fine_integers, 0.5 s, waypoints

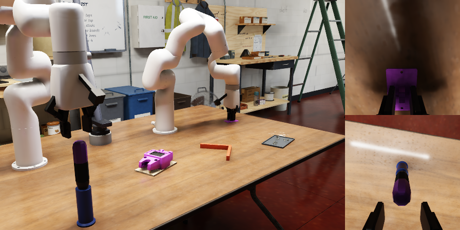R 569 -344 263, 0 0 -100, 15 -99 0, 50. L 160 724 32, -1 -1 -100, -96 30 0, 20. Camera 1303 -649 472, -75 62 -24, 64 77 -2
56866,-34427,26303,-31320,-2429,17,5017,16006,72364,3227,18603,-25218,17,1982

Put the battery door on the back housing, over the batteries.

56863,-34420,26309,-31319,-2426,15,5077,16022,72340,2976,18605,-25233,-11,0
